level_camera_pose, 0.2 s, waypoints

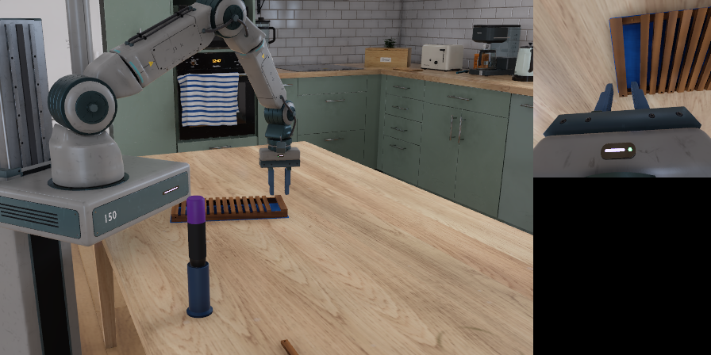R 35 466 1547, 0 100 0, -99 0 -12, 32. Base. Camera 513, 0 27 96, 100 0 0
R509616637500600500401500488032 B500500500

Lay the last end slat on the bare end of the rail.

R510617631500600500401500488026
